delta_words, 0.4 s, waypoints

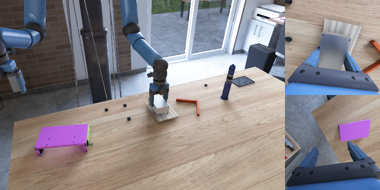R -533 484 737, 0 100 0, 99 0 12, 94. L 91 717 977, 0 100 0, 93 0 38, 72. Base. Camera 1547, 0 56 83, 100 0 0

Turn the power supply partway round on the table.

R left 1 away 1 tipaway 0 L left 9 up 20 away 3 cw 18 close 10 B500500500
